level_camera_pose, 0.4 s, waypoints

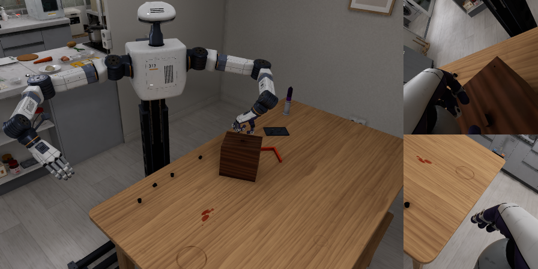R -538 793 1003, 14 97 21, 84 0 -55, 96, tips 15 -12 123, 21 106 124, 4 106 125, -13 107 122, -28 104 102. L 226 838 1356, 0 99 -13, 96 -4 -27, 19, tips 17 -23 107, 17 -71 108, 6 -44 74, -10 -40 66, -21 -40 59. Base. Camera 1065, 1 53 85, 100 -2 0
R366698501514597521584500445096t500500500i500500500m500500500r500500500l500500500 L556710589500599487596496473019t500500500i500500500m500500500r500500500l500500500 B500500500

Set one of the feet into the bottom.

L557709589500599487596496473019l500500499
